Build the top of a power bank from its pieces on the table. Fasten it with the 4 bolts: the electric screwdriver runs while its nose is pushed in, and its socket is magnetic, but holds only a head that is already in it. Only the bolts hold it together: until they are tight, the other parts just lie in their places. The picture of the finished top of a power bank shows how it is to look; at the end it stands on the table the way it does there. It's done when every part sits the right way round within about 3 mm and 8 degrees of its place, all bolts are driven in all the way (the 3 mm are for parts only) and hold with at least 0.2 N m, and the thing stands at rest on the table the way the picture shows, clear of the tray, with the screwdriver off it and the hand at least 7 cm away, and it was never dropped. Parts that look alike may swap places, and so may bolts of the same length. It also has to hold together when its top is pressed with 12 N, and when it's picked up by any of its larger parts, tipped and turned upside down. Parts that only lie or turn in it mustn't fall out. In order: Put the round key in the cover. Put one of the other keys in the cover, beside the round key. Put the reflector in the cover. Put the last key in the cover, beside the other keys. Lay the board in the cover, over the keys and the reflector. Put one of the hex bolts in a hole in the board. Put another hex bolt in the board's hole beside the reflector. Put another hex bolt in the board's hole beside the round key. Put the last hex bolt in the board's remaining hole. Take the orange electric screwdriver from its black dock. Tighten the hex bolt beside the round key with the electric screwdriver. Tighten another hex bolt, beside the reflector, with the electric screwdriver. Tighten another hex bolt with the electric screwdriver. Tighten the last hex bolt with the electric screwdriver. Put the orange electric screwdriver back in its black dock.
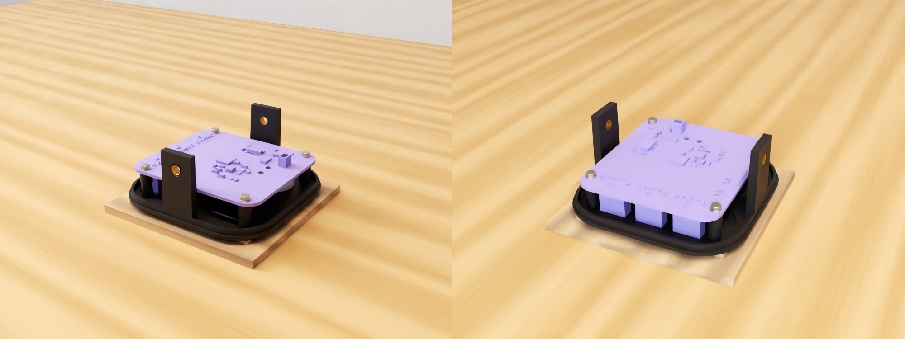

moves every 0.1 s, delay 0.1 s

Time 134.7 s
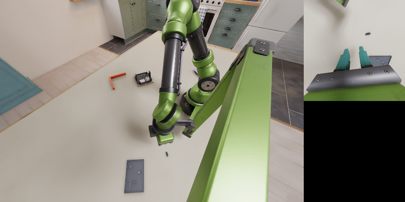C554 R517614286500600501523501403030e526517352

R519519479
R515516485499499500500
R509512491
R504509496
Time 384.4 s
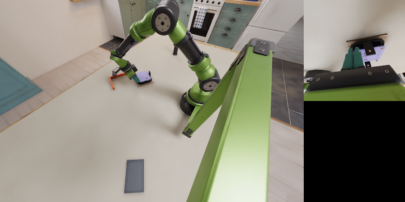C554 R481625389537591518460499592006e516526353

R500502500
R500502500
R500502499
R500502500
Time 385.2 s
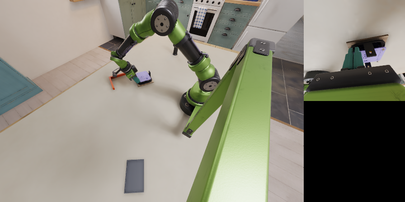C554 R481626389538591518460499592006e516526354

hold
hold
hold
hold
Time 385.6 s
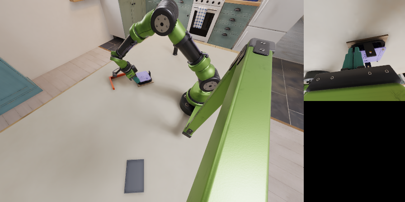C554 R481626389537591518460499592006e516526354

hold
hold
hold
hold
hold
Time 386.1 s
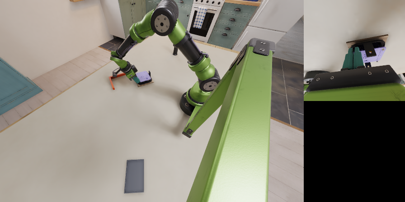C554 R481626389537591518460499592006e516526354

hold
hold
hold
hold
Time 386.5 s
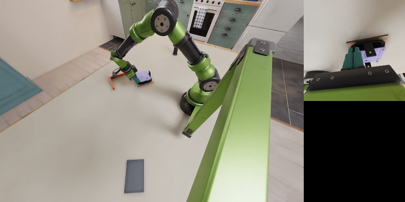C554 R481626389537591518460499592006e516526354

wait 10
R500501500
R500502500500500500506
hold
hold
hold
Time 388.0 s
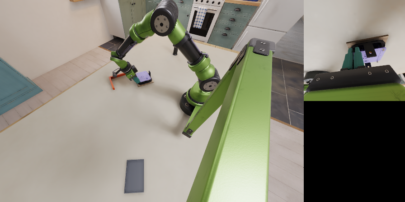C554 R481627389538591518460499592013e515526354

hold
hold
hold
hold
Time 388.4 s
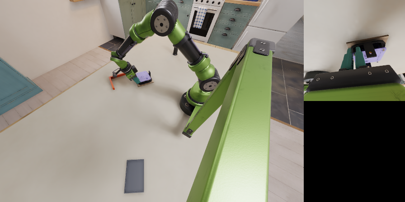C554 R481627389537591518460499592012e515526354

hold
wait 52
R500497500
R500490500
R503480503
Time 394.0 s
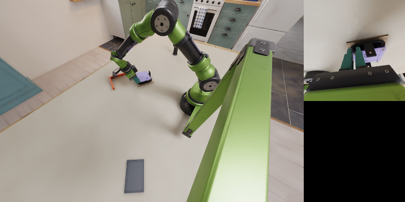C554 R481626389537591518460499592012e516526354

R508470509500498500500
R515465517500496500540
R520466526500494499540
R524469532500491499540
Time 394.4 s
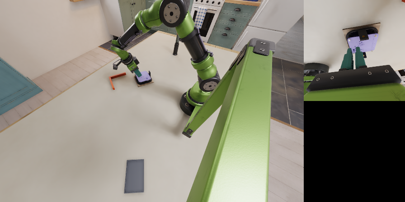C554 R485613394536591519456498590012e522520353

R527471535499490500540
R529474537499489500532
R530477539500489500500
R530480539500488500500
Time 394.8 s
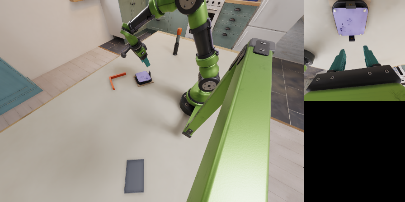C554 R497601410533591524443499582056e533513356

R531481540500488500500
R531481540500489500500
R531480539500489500500
R531480540500489500500
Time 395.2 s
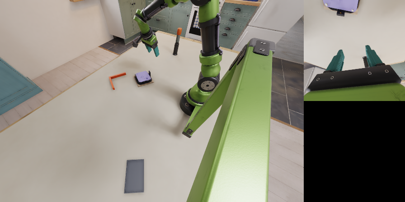C554 R510593427528592529430499571064e543509359

R531482541500488499500
R531483542500488499500
R532484542500489500500
R531485542500489500500
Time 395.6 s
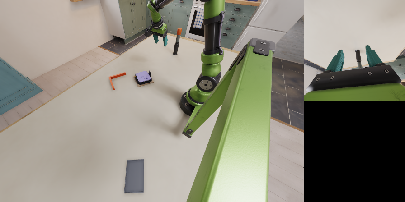C554 R523585445523592533418500558064e548508362

R531486542500489500500
R531487542500488500500
R531487542500488500500
R530488541500488500500
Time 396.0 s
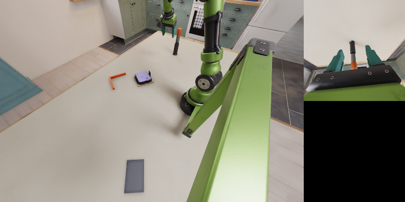C554 R537579463517592535410500543064e551509369

R530490541500489500500
R530492541500489500500
R529494539500490500500
R527495536501491500500
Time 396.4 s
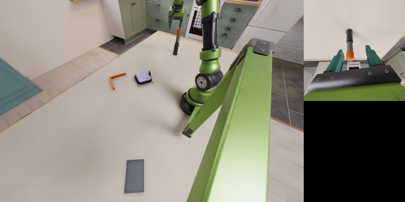C554 R549575481511592537404500528064e553514381

R525497531501494500500
R521499526501497500500
R516501521500498500500
R511503514
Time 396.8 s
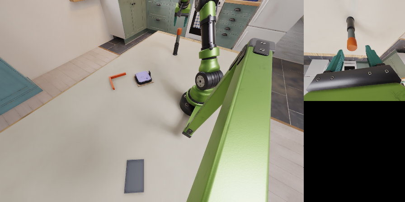C554 R559574494508592538402500521064e558521393

R506505508
R502504504
R500502501
hold
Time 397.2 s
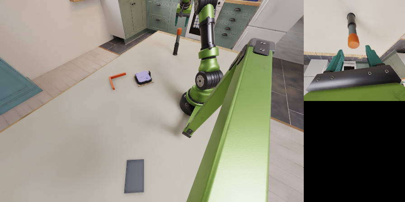C554 R561575497507592538402500520064e559524397

hold
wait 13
R499503499
R499507497
R498513497
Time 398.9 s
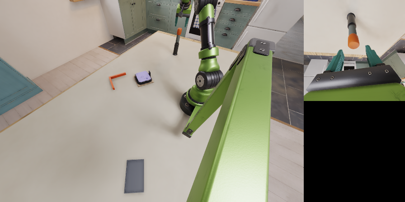C554 R561576497507592538402500520064e559524397

R499519497
R499519499
R500516500
R500511500
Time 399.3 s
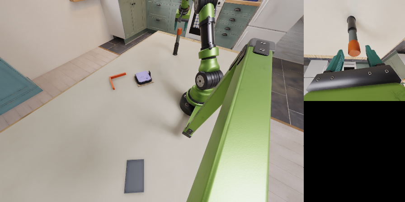C554 R561583496507592538402500520064e558523396

R500507500
R500505500
hold
R501502500
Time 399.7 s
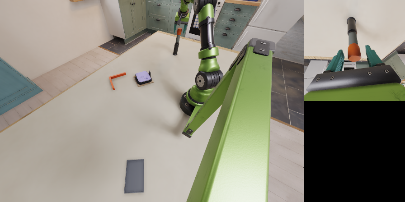C554 R561586496507592538402500520064e558524396

hold
hold
hold
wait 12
R500500500500500499460
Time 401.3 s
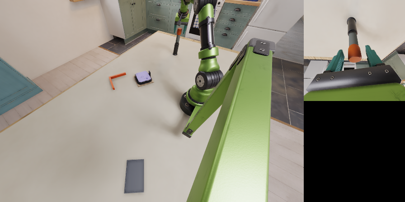C554 R561587496507592538402500520064e558524396

R500500500500500499460
R499500500500500500460
R500500500500500501460
R500500500500500500460
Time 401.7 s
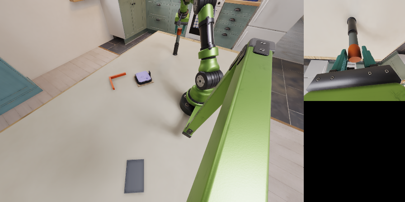C554 R561587496508592538402500520038e558524396

R500500500500500500490
R500500500500500500490
R500500500500500500490
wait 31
R500499500
R500494500
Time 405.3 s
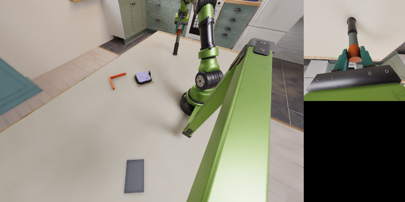C554 R561587496508592538402500520037e558524396

R500487500
R500473500
R500460500
R500456500
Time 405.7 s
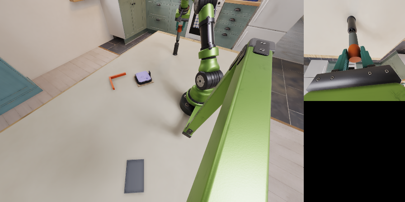C554 R561579495508592538402500520037e558523396

R500459500
R500466500
R499472498
R492480491
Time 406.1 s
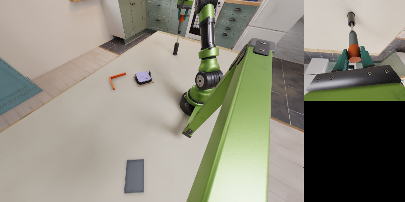C554 R561563495508592538402500520037e559524397

R483486482
R474492473
R470496467
R468498464
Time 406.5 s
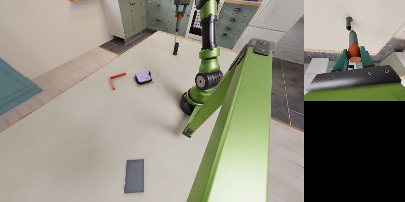C554 R553558486508592538402500520037e557518390

R468500462
R468501461
R467502460
R468502461
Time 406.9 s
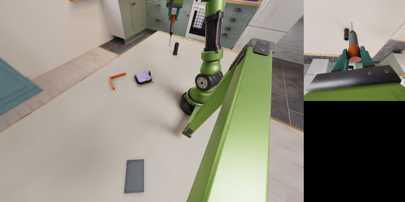C554 R539559470508592538402500520037e555510374

R469502463
R468502464
R467503463500500501500
R467504462
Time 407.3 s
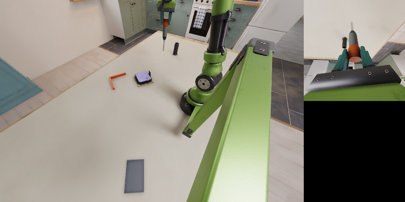C554 R525560454508592538402500520037e556506363

R468505463
R468505464
R468506465
R469507465
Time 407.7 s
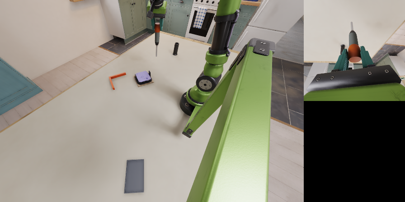C554 R512562438507592539402499520037e558505357

R470507466
R473507468
R476507473
R480508479
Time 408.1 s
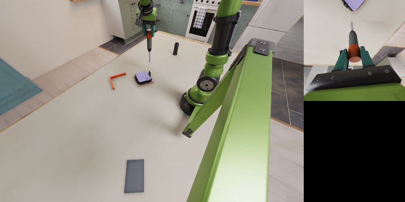C554 R500566424507592538402499520037e557504354

R485509484
R491508490
R495506495
R498503498
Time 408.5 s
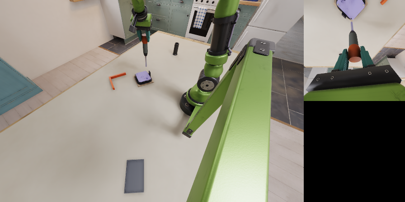C554 R494569418507592538402500520037e554505353

hold
R500499499
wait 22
R500500500
R501504500
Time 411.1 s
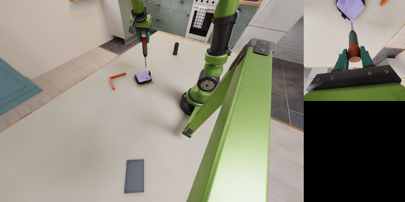C554 R494570417507592538402500520037e554505353

R501509501
R501511501
R500511500
R500512500
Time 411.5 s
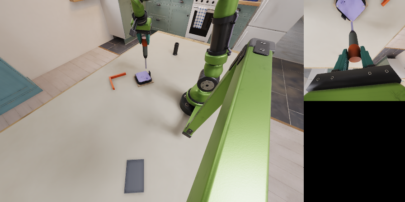C554 R494574417507592538402499520037e554505354

R500511500
R501508499
R501505499
R501504499
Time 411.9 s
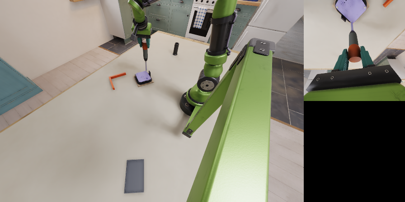C554 R495579417507592538402499520037e553505354

R501506499
R501507499
R501507499
R501507500
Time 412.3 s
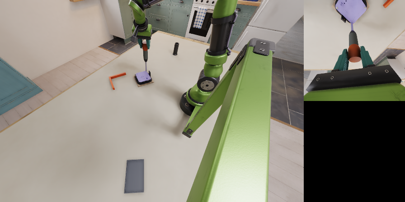C554 R494579417507592538402499520037e553505354

hold
R501506500
hold
hold
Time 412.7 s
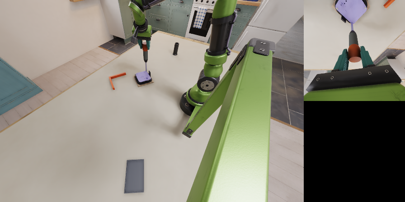C554 R495580417507592539402499520037e553505354

R501506499
hold
R501507499
hold
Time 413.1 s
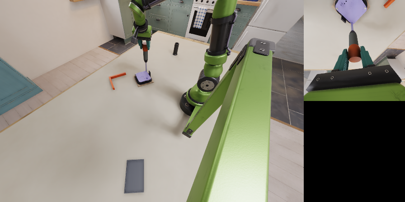C554 R495581417507592539402499520037e553505354

R501508499
hold
R501509499
R502510499
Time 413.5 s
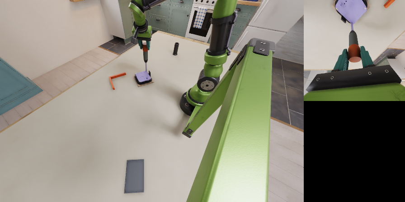C554 R495581417507592539402499520037e553505354

hold
R502511499
R501512500
hold
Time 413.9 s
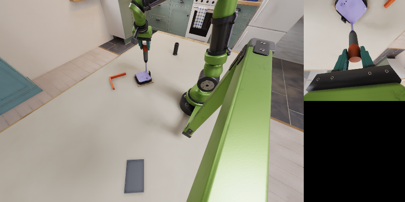C554 R495581417507592539402499520037e553505354

R502512499
R502512499
hold
R501512500
